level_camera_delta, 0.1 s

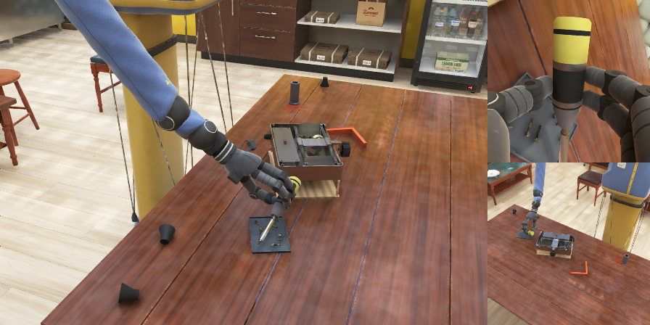R 101 674 1027, 76 64 -10, 48 -66 -58, 31, tips 0 -28 176, 15 25 178, -15 25 178. Base. Camera 757, 0 48 87, 100 -1 0

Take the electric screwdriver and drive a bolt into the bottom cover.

R500498500500500500486t500521492i500485495m500485495
